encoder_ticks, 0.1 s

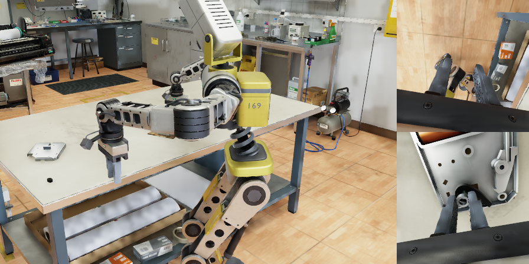R joints 70 111 -97 112 -93 63 -64, 224 -519 58, 0 0 -100, 91 -42 0, 18. L joints 116 72 -119 115 95 -83 -105, 382 327 167, 1 0 -100, 56 -83 1, 34. Torso joints 376. Base. Camera 154 1391 730, -2 -93 -37, -100 2 1
2840,3308,947,3322,995,2766,1323,18,3366,2869,698,3359,3133,1102,850,34,376,0,0,2048

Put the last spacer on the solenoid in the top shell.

2832,3302,949,3333,966,2768,1352,0,3366,2869,698,3359,3133,1102,850,34,376,0,0,2048
